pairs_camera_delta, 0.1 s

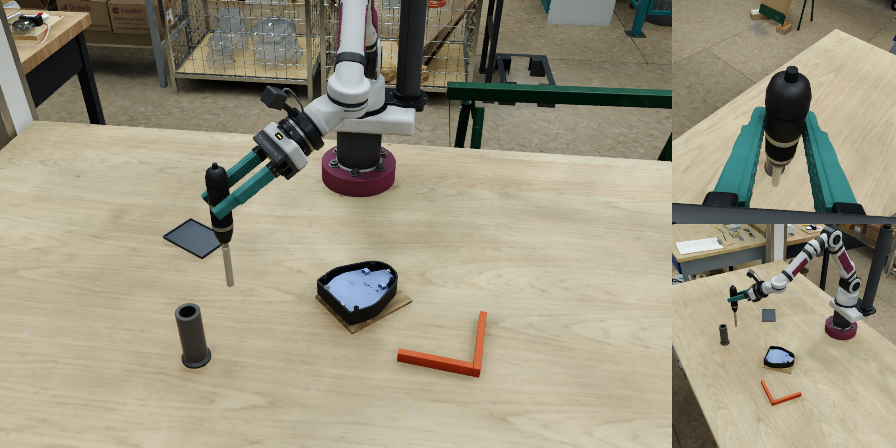R -169 -31 896, -77 64 -7, -49 -52 70, 31. Camera 795, 0 -80 -60

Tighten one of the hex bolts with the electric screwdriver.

position x=+46 y=-9 z=+26 rotation rx=+0.4 ry=-0.3 rz=-0.7 grip=-31
